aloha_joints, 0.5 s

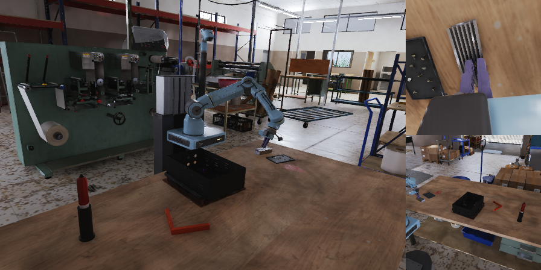R joints -60 62 -50 95 9 67 91, 517 196 45, -11 -41 -90, -97 26 0, 6. Torso joints 479. Base. Camera 1346 -1223 559, -67 69 -28, 71 71 4
[-1.050, 1.077, -0.865, 1.662, 0.158, 1.171, 1.596, 0.08, 0.479, 0.000, 0.000, 0.000]

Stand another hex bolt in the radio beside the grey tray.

[-1.050, 1.077, -0.865, 1.661, 0.158, 1.170, 1.596, 0.14, 0.479, 0.000, 0.000, 0.000]
